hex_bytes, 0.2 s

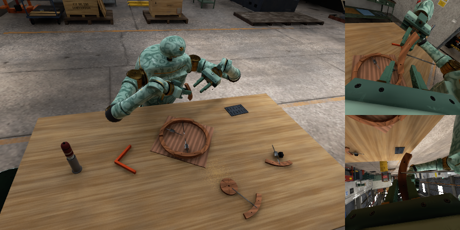R 113 562 824, 77 42 49, -57 9 82, 22. L 183 574 883, -73 41 -55, -66 -21 72, 42. Base. Camera 1631, 4 66 75, 100 -6 0

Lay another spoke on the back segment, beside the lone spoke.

8008047FC800800800FF58008008008008008009EE84291875B
